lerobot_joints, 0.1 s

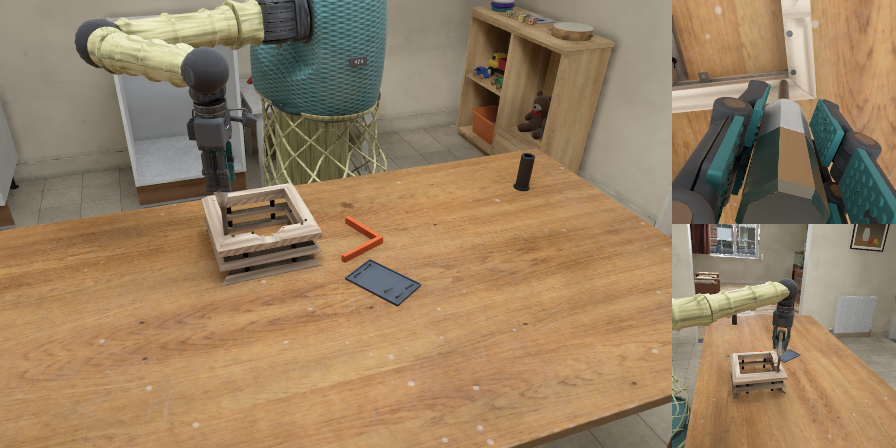R joints 100 79 87 99 -86 -95 -39, 663 -588 252, -1 3 -100, 86 -51 -2, 31. Torso joints 628. Base. Camera 1705 -862 816, -74 39 -54, 46 89 1
{"j1.pos": 99.5, "j2.pos": 79.0, "j3.pos": 86.5, "j4.pos": 99.2, "j5.pos": -85.7, "j6.pos": -95.4, "j7.pos": -39.0, "grip.pos": 28, "t1.pos": 628.1, "forward.pos": 0.0, "left.pos": 0.0, "turn_left.pos": 0.0}

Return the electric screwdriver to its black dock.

{"j1.pos": 100.7, "j2.pos": 78.9, "j3.pos": 86.8, "j4.pos": 99.1, "j5.pos": -85.3, "j6.pos": -96.7, "j7.pos": -38.9, "grip.pos": 1, "t1.pos": 628.3, "forward.pos": 0.0, "left.pos": 0.1, "turn_left.pos": 0.0}
